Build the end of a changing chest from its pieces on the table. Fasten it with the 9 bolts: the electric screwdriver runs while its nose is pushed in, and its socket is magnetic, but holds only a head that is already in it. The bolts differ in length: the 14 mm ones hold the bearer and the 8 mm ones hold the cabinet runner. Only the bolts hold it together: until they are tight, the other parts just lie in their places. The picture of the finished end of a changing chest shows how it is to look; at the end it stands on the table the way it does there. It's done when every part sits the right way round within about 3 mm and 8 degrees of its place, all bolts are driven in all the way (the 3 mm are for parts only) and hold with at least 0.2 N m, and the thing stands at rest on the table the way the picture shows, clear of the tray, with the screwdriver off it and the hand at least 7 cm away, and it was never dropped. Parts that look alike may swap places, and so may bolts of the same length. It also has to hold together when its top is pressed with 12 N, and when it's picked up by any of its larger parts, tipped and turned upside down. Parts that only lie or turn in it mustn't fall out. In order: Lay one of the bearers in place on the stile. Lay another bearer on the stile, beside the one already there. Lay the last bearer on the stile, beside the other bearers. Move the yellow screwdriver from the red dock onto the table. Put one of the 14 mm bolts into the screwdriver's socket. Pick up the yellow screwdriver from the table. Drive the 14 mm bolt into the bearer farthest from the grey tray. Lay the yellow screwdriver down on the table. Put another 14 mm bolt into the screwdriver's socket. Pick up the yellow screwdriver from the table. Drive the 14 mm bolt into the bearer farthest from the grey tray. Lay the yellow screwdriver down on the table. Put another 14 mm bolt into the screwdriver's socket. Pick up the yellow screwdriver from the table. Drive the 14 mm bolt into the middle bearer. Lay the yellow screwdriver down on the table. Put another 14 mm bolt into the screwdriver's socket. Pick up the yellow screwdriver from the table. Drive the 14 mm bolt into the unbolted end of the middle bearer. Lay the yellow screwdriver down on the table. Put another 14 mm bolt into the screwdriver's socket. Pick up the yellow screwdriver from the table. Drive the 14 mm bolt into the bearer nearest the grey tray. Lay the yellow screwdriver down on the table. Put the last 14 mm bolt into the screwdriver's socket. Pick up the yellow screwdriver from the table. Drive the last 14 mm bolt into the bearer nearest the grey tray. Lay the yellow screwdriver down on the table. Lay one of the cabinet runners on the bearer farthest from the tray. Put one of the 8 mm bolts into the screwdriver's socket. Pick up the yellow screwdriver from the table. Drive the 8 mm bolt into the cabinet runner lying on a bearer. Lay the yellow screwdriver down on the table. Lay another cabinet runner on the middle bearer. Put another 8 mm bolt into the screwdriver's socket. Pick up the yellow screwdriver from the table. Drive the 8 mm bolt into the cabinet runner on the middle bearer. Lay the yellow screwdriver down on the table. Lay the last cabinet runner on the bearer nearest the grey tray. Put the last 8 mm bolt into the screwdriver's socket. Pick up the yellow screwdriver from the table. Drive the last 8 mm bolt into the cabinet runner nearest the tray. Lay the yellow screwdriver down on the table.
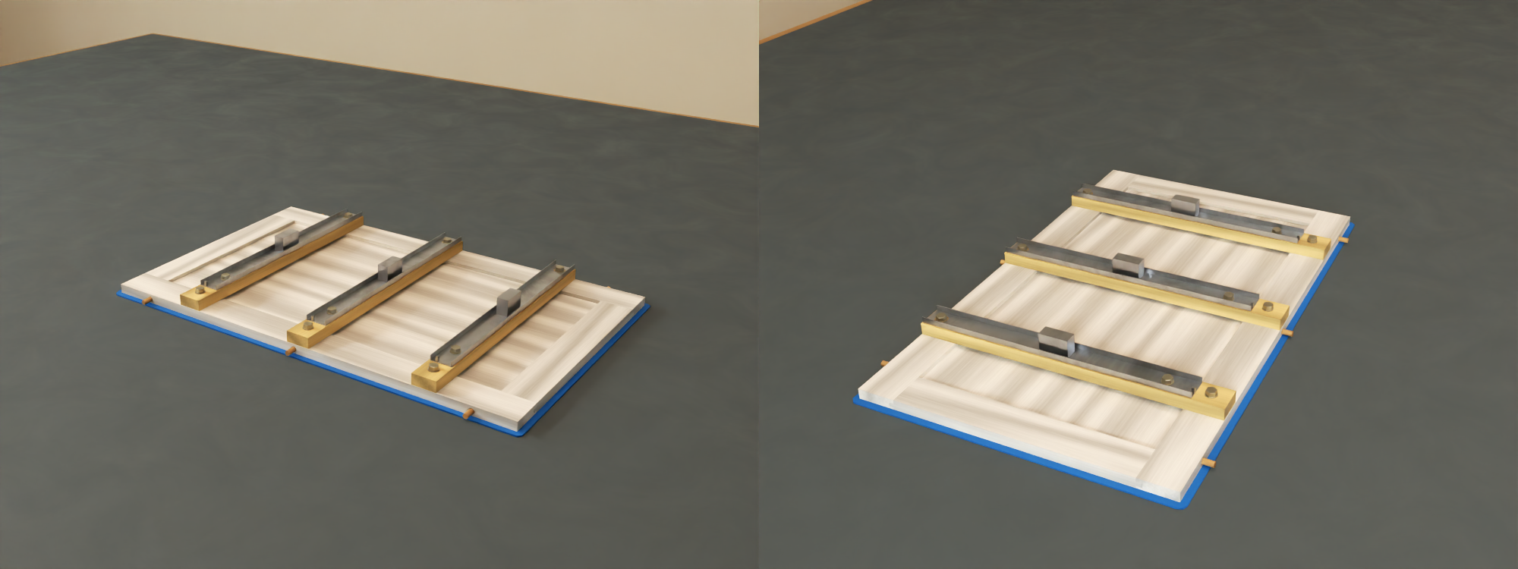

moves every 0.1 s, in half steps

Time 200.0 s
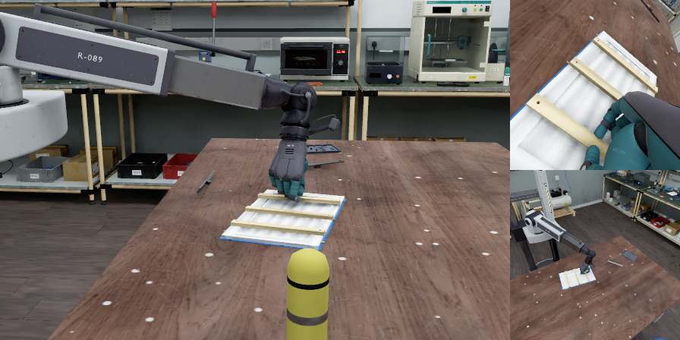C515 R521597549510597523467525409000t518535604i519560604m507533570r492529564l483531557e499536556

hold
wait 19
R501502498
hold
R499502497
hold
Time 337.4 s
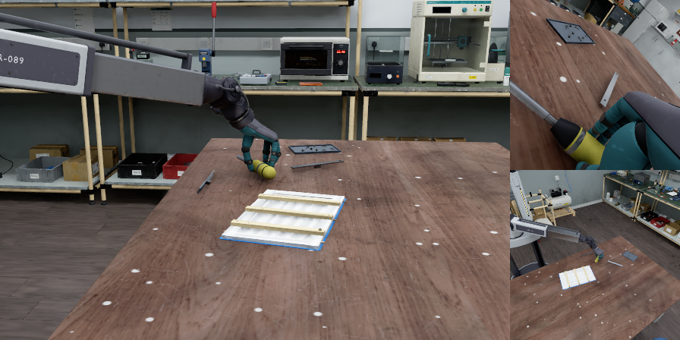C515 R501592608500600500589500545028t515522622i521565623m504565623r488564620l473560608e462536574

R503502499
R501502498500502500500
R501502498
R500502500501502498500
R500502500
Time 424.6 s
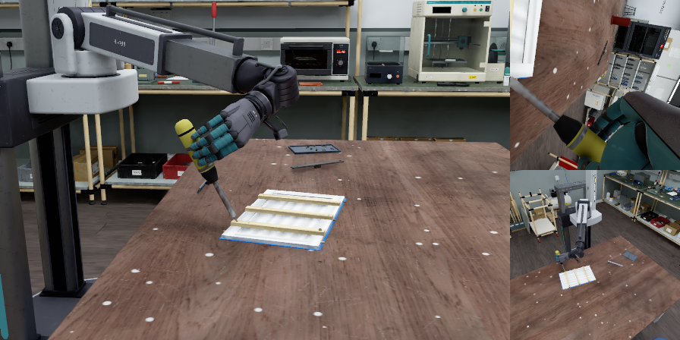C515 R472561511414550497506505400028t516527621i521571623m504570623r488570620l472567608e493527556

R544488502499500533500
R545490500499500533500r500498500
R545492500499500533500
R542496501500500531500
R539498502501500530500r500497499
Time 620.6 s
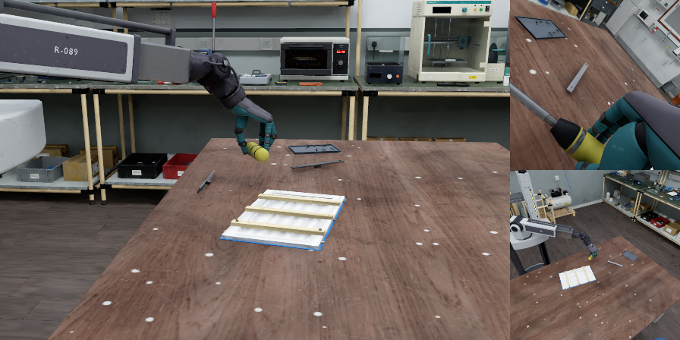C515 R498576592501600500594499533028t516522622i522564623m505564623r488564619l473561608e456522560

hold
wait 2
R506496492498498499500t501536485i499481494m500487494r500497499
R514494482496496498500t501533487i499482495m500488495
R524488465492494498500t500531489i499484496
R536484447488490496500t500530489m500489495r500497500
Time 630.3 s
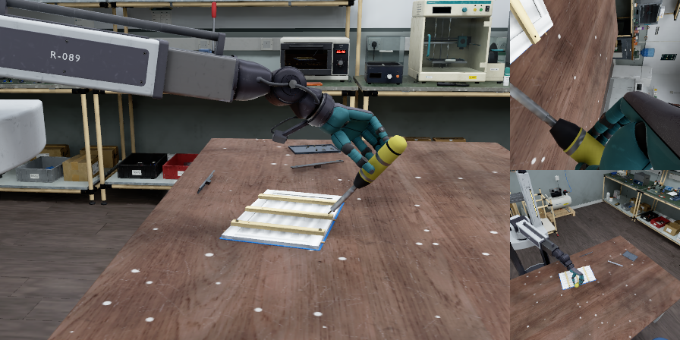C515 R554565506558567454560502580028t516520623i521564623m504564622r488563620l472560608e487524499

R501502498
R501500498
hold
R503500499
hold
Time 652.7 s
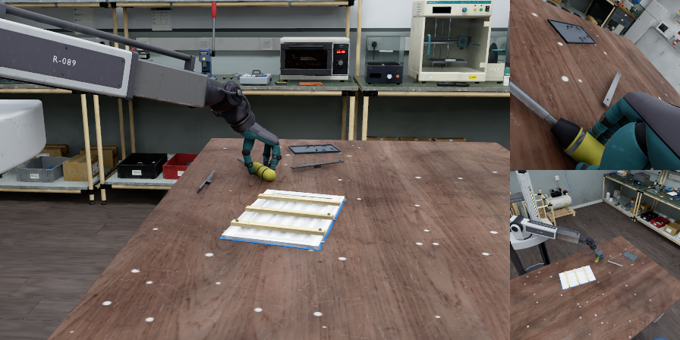C515 R502594609499600502589500546028t515521622i521564623m504564622r488563620l473560608e463538573

hold
Rr500498499
hold
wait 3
R501500498t500521494i500492498m500493497r500499500
Rt500507499i500497500m500498499
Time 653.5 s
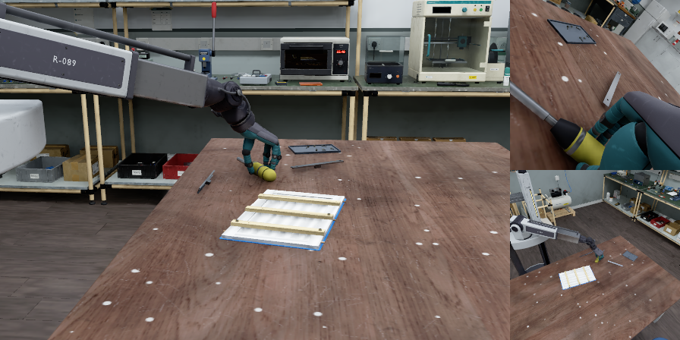C515 R502594609499600502589500546028t515521622i521564623m504564622r488564620l473560608e463538573

Rt500499500i500501500m500501500r500501500
Rl500501500
Rt500499500i500501500m500501500r500501500l500502500
Ri500501500m500501500r500501500
Rt500497500i500503500m500503500r500503500l500505500
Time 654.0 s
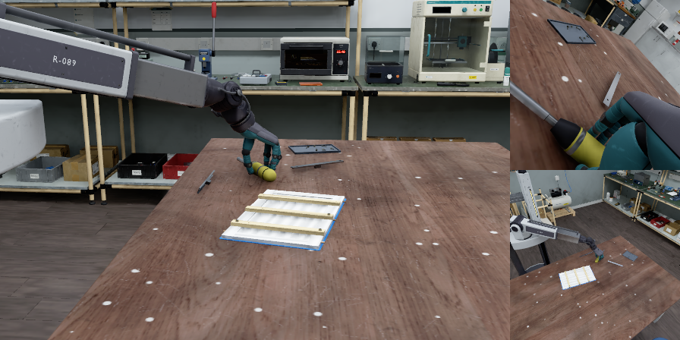C515 R502594609499600502589500546033t515518623i521566623m504566622r488565620l473562608e463538573

Rt500496499i500512500m500508500r500509500l500510500
Rt500498499i500510499m500508500r500510500
Rt500501499i500506499l500510499
Rt500503500m500503500l500508499
Rt500499500i500503500m500505500r500505500l500509499
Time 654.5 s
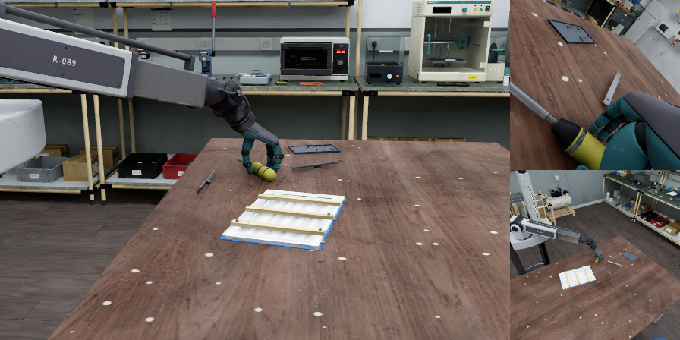C515 R501594609499600502589500546043t515518622i521576623m504575622r488576620l473576607e463538573

Rt500495500i500507500m500508500r500508500l500508498
Rl500507498
Rm500505500
hold
hold
R501494498
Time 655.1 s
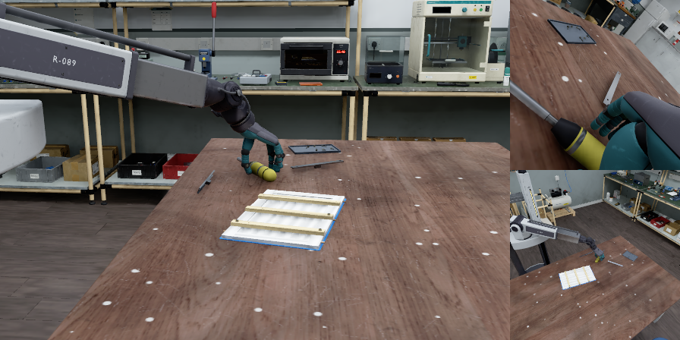C515 R502594609499600502589500546055t515512622i521583623m504583623r487583620l473585606e463538573

R501488498
R501478498500502500500
R504468497
R504462497498504499500
R501464498496508500500
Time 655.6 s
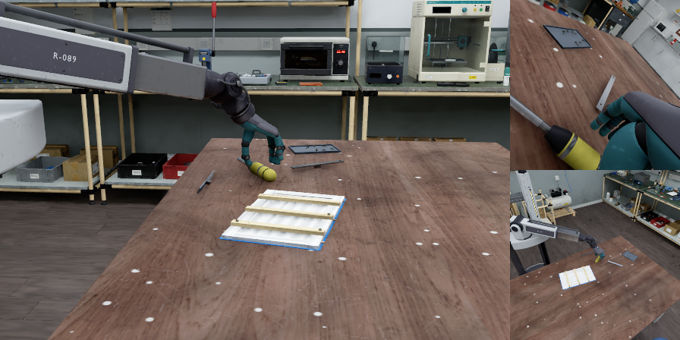C515 R502588609499600502590500545056t515512622i521583623m504583623r487583620l473585606e463532573

R501470498496508500500
R501480498498506499500
R501490498
hold
hold
hold
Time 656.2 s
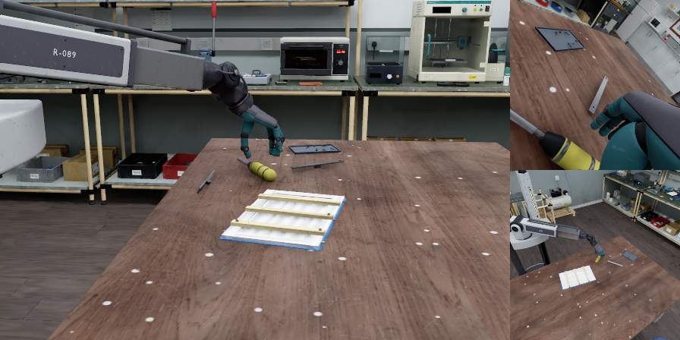C515 R502583609500600500591500541056t515512622i521583623m504583623r487583620l473585606e462528575

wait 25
R501494498
R501486498
R501478498
R501472498
R501474498
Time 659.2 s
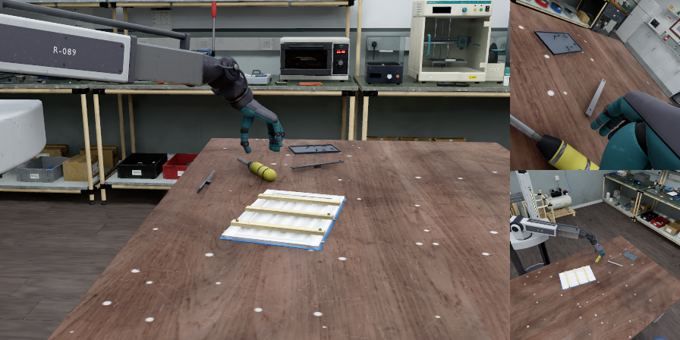C515 R501579609500600500591500541056t515512622i521583623m504583623r487583620l473585606e462525575

R503480499
R503488499
hold
hold
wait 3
B500501500
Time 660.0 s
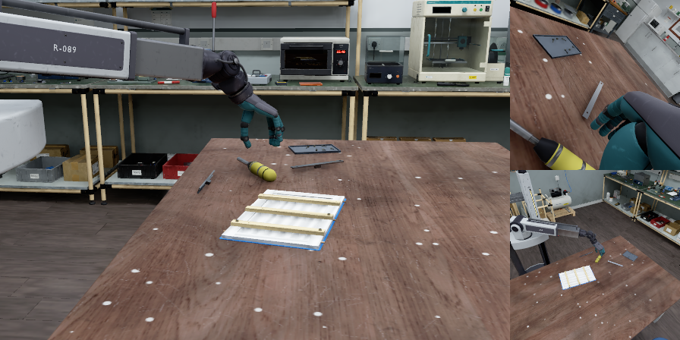C515 R501576609500600500591500541056t515512622i521583623m504583623r487583620l473585606e462522575

B500504500
B499508500
B499511500
B499515500
B498518500
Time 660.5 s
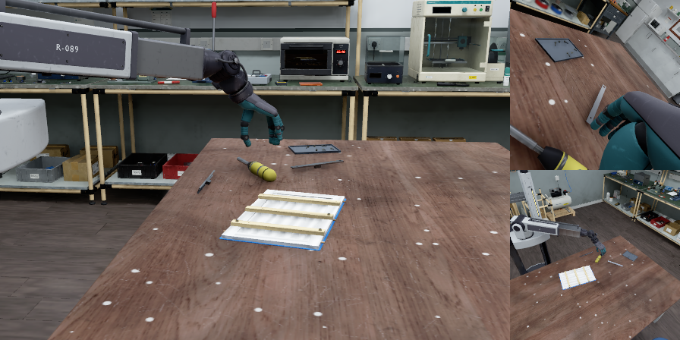C515 R502576613500600500591500541056t515512622i521583623m504583623r487583620l473585606e462522580

B498522500
B498525500
B498529500
B497532500
B497535500
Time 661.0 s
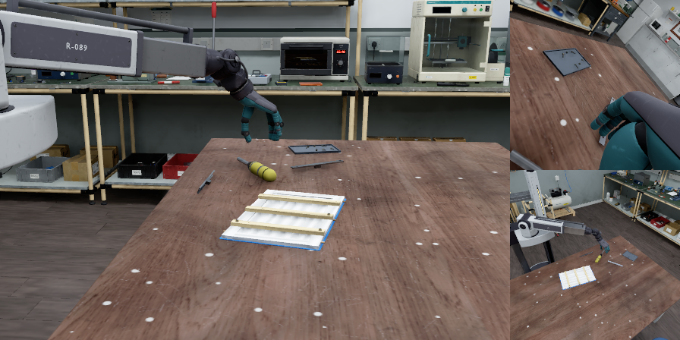C515 R502576628500600500591500541056t515512622i521583623m504583623r487583620l473585606e462522594

B496538500
B496541500
B496544500
B496547500
B496549500
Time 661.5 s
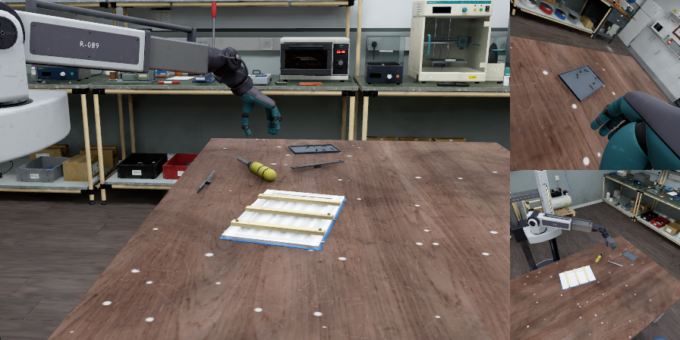C515 R502576650500600500591500541056t515512622i521583623m504583623r487583620l473585606e462522616

B496552500
B495553500
B495555500
B495556500
B495558500
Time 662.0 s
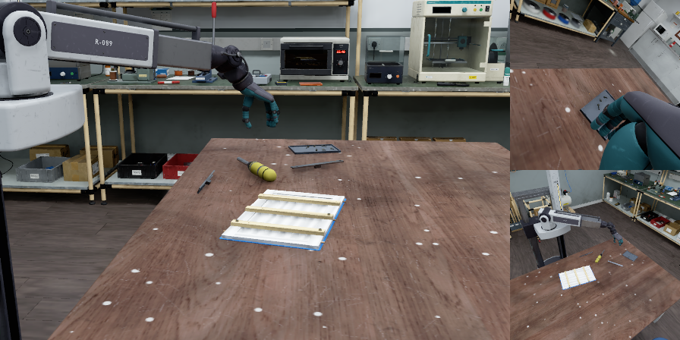C515 R502576676500600500591500541056t515512622i521583623m504583623r487583620l473585606e462522645

B495560500
B495561500
B495561500
B494562500
B494563500
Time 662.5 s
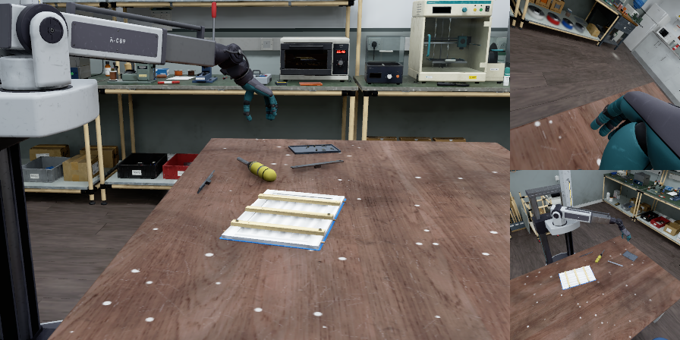C515 R502576712500600500591500541056t515512622i521583623m504583623r487583620l473585606e462522678

B495562500
B495563500
B494562500
B494562500
B495561500
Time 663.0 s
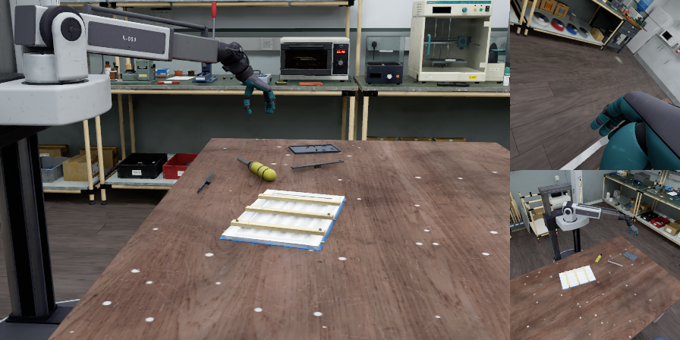C515 R502576745500600500591500541056t515512622i521583623m504583623r487583620l473585606e462522711

B495560500
B495559500
B495558500
B495557500
B495554500
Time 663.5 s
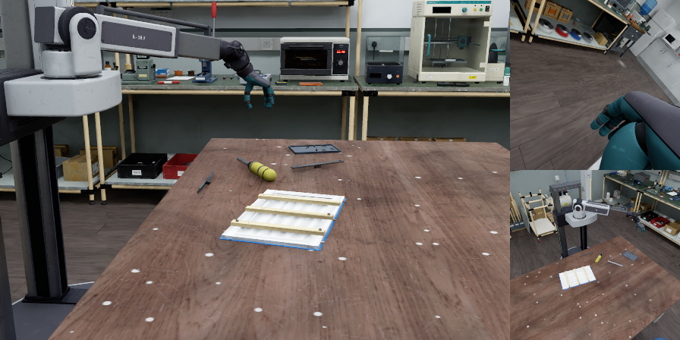C515 R502576777500600500591500541056t515512622i521583623m504583623r487583620l473585606e463522743

B495552501
B496550501
B496549500
B496546500
B496544500
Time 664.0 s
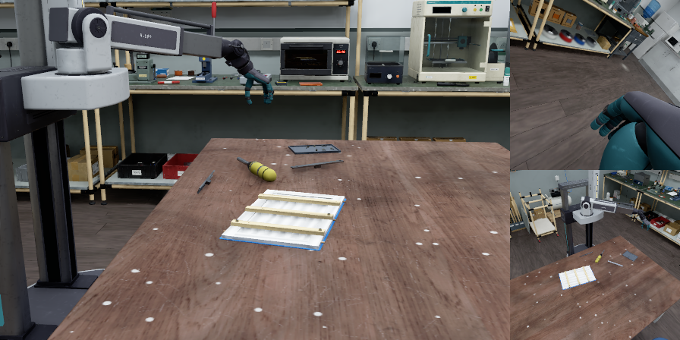C515 R502576804500600500591500541056t515512622i521583623m504583623r487583620l473585606e463522770

B496541500
B497537500
B497534500
B497532500
B498529500
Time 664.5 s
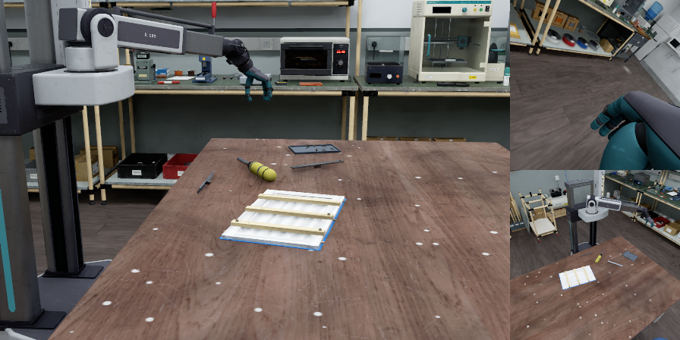C515 R502576822500600500591500541056t515512622i521583623m504583623r487583620l473585606e463522789

B498524500
B498521500
B498518500
B499514500
B499510500
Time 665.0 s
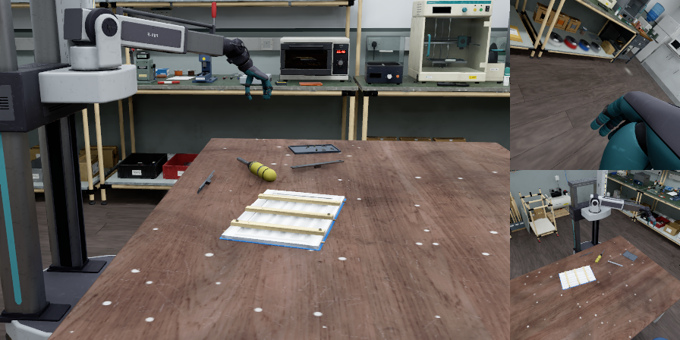C515 R502576835500600500591500541056t515512622i521583623m504583623r487583620l473585606e463522800

B500507500
hold
hold
hold
hold
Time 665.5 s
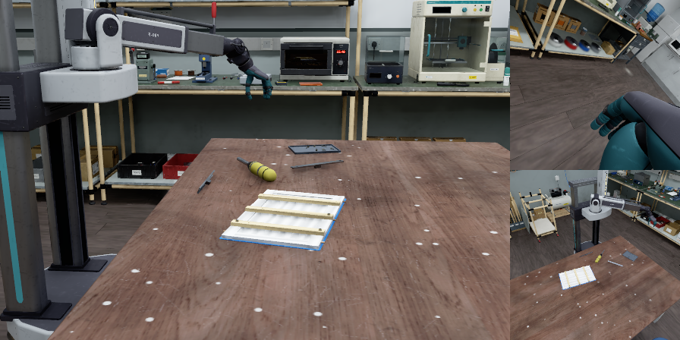C515 R502576836500600500591500541056t515512622i521583623m504583623r487583620l473585606e463522802

hold
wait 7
Rt500498501i499503500m500497500
Rt500492501i498509499m501484496r500491499l500496501
Rt500484501i496516497m501468485r501472490l503477500
Rt500481500i496517496m502459469r503454471l506461489
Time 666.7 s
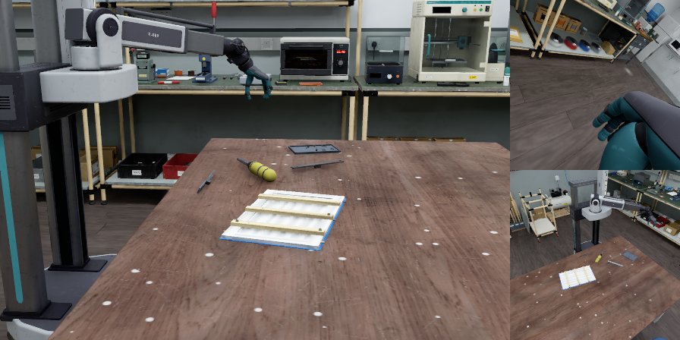C515 R502576836500600500591500541059t515505623i519591622m504568618r488573618l473578607e463522802

Rt501485499i497512497m502472474r503459462l507457472
Rt500492499m501486484l506470468
Rm501494492l503487476
Rt500499500m500496493r501498494l503495488
Rl502498495
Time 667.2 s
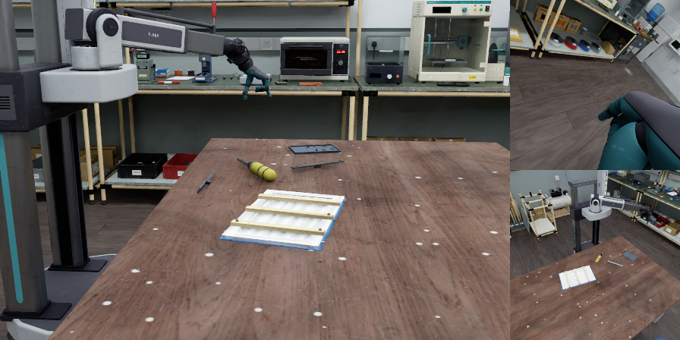C515 R502576836500600500591500541065t515490622i516603619m506537590r491532580l480534574e463522802

Rr500499498l502499498
R503500495500498500500t500502500i499498501m500500499l501500498
R505500485500494500500t500506500i499495501
R509500469500488500500t500509500i500492502
R518502446499478502500t500511500i500491503
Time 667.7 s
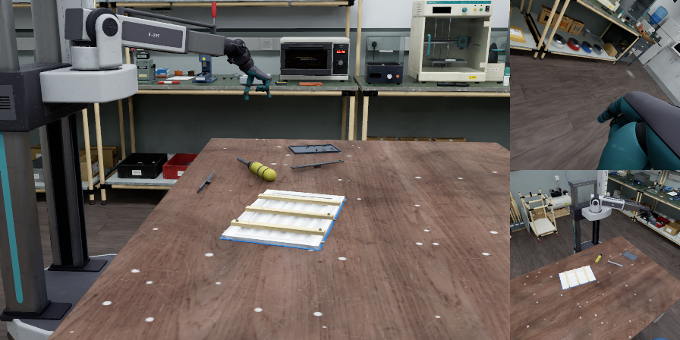C515 R503576833500600500589500545057t515495622i515598620m506536587r491531579l481532571e464522798

R524502427497468501500t500510499i500493502
R527504417497464501500t500511492i500493498
R527504413497464501500t500511487i500491491
R527504413497462501500t500509487i500490486
R528506415497462501500t501509490i501489485
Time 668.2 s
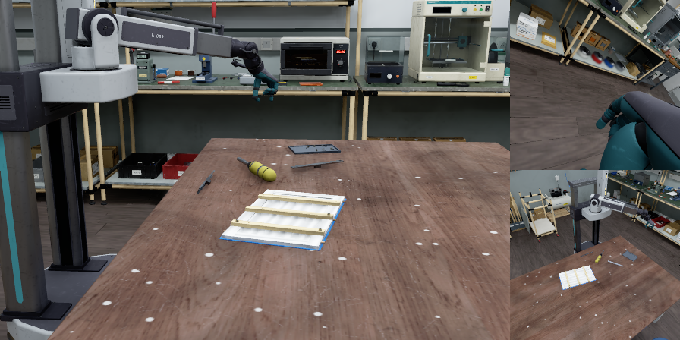C515 R509577814500600497573502568035t515511613i515586617m506536587r491531579l481532571e473523775

R528506415497462501500t501509494i501490491
R528506413497462501500t502510496i502490496
R528504413497464501500t501511497i501490499
R528504415497464501500t501511498i501490499
R528504415496462498500t500510499i501490499
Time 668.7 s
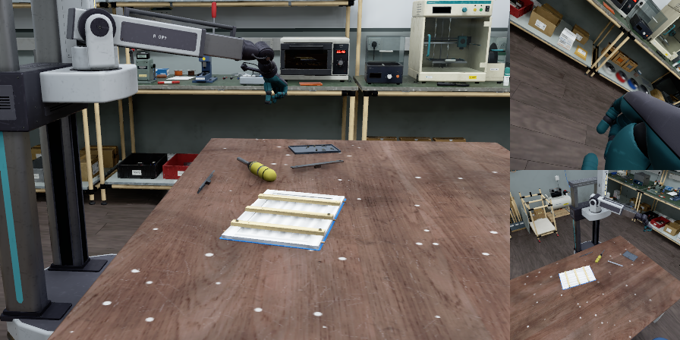C515 R516579792501600495546504589013t517526604i517570605m506536587r491531579l481532571e486523754

R526506414496462498500i501495499
R526506414496462500500i501496499
R528504415497462501500t500495500m500500499r500500499l501500499
R528504413498464499500t501498499i501494498m500499496r500499496l502499497
R527506413496464498500t501501498i501492497m500498496l502499496
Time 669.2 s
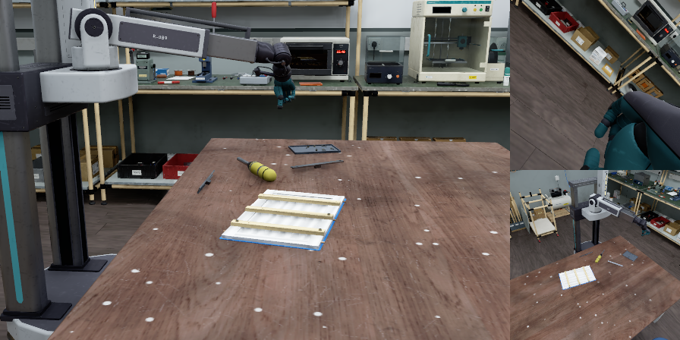C515 R524580767505600494509505599003t517530604i519562604m506536585r491531578l482532570e499524734

R526506414496462500500t501504498m500498496r500499496
R528506415496462500500t500505498m501498496r500499496l502499496
R528506413496462498500t499501501i499505502m500501503r500501503l500501502
R528504413496462498500t499500502i499506503m500503504r500501503l500500504
R526504414496464498500l500500504
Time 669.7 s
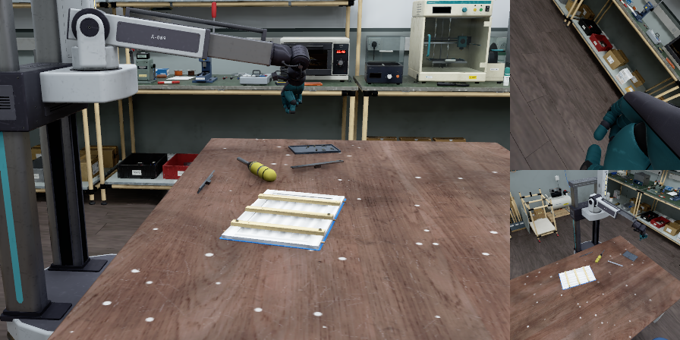C515 R531582744509599495475507596000t518535603i519559603m506535584r491531577l482531568e513525717

R526504414496464498500m500501503l500501502
R526504414498462499500t500499501l500501501
R527504413498462499500m500500501
R527506413496464498500l500501502
R527504413496464498500
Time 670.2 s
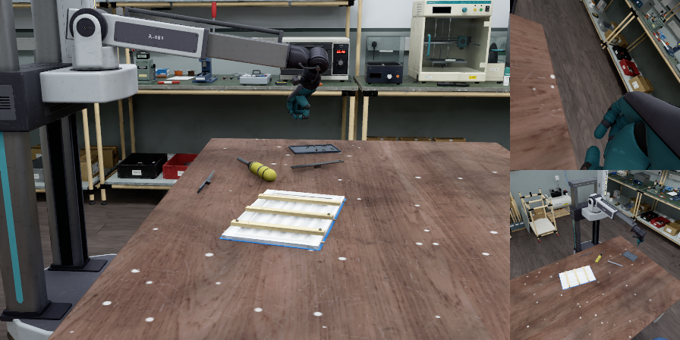C515 R538583722513599498444509582000t517534604i519561604m506536587r491531578l482532570e525526701

R526504414497462496500
R526504414497462496500
R525506416496464498500
R524510422498468499500
R518520442498476499500
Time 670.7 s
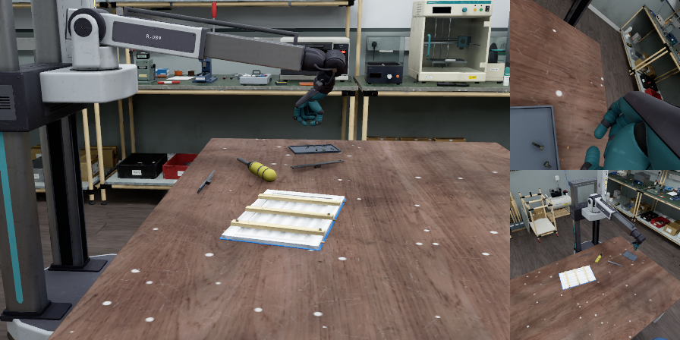C515 R544584700515599502420511559000t517534604i519561604m506536587r491531578l482532570e536528686

R514528464496484498500
R507528481
R502522492498498499500
hold
R500502500
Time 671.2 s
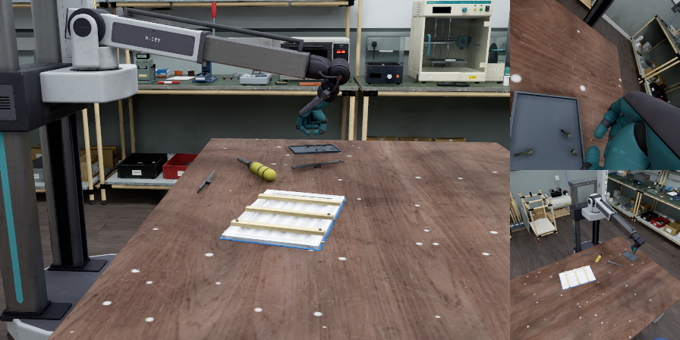C515 R546590695516599502416512553000t517534604i519561604m506536587r491531578l482532570e539533684

hold
hold
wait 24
R499502497
R495506493
R489512486
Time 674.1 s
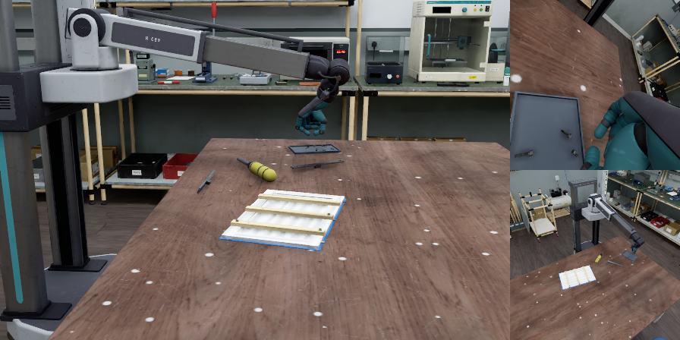C515 R545591695516599502416512553000t517534604i519561604m506536587r491531578l482532570e538533684

R484518478502498501500
R484524478
R485528481
R491526487
R496520491
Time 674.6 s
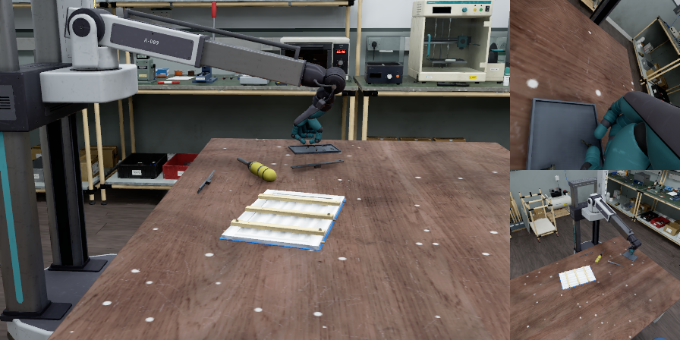C515 R542596690516599503416512552000t517534604i519561604m506536587r491531578l482532570e535539679

R499516497
R501510498
hold
R501502498
hold
Ri499501501
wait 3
R501504498i499502501
hold
Ri500501501
Rt500501499i500500501
Rt500504498i500497499m500499498r500499498l501500499
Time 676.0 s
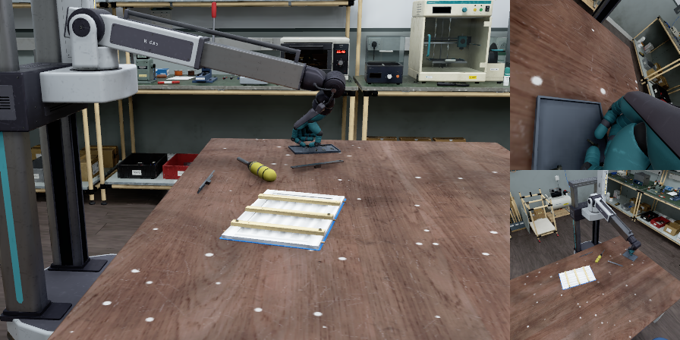C515 R541599689515599503416512552000t517534604i519561604m506536587r491531578l482532570e535541679

Rt501506497i501495498m500498496r500499496l501499496
Rt501506498i501495498m500498496l502499496
Rt501505498i501495498m500498496r500499496l502499496
R500502500t500504499m500498496r500499496l502500496
Rt500503500m500499496r500499496l501499496
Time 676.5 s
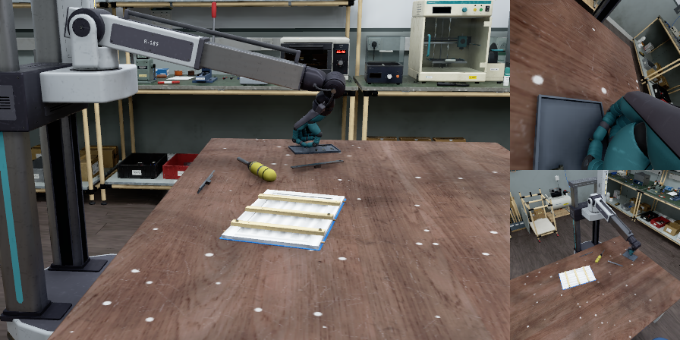C515 R541600689516599503416512552000t518541601i520555601m507534582r491530575l483531565e535541679

R500502500t500503500i500497499m500499496r500499496l501499496
R501502498t500503499m500499496r500499496l500499496
R501504498t500504499i500496499m500499496r500499496
Rt500504498i501496498m500499496r500499496l500500498
Rm500499496r500499496l500501498
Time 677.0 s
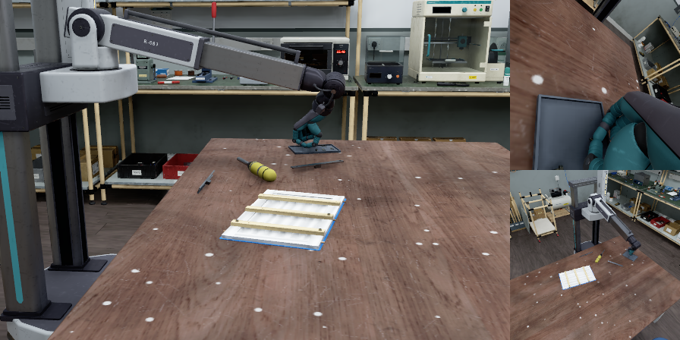C515 R541600689516599503416512552000t518542602i520554602m507532575r492529569l483530559e535541679

Rm500500496r500500496
Rr500500496l500501499
Rm500501498
Rm500500498r500500497
hold
Ri500497499l501500500
R501498498t500503499r500501498
R501492498
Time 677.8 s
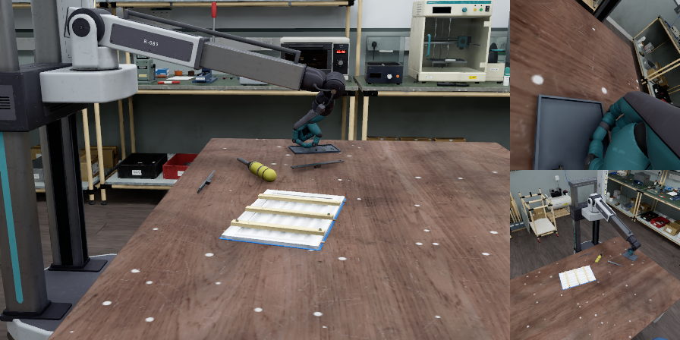C515 R541600689516599503416512552000t518542602i520554602m507532570r492528564l483531556e535541679

R500484500i500498499
R500480500
R501480498l500500501
R501482498t501502499m500501501
R501486498l500500502
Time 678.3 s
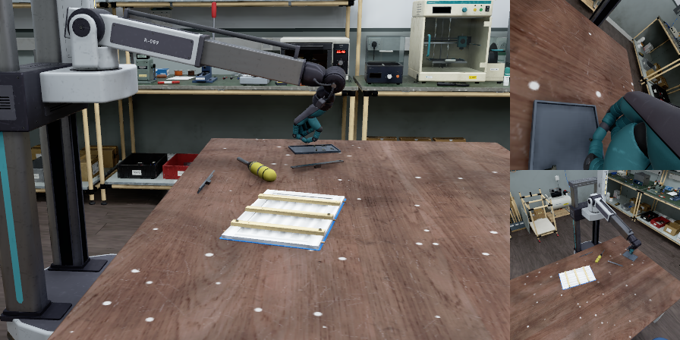C515 R541595689516599503416512552000t518543602i520554602m507532570r492529564l483531556e535537679

Rr500500499
Rt500503499m500500501l501500502
hold
Rm500500501r499500500
hold
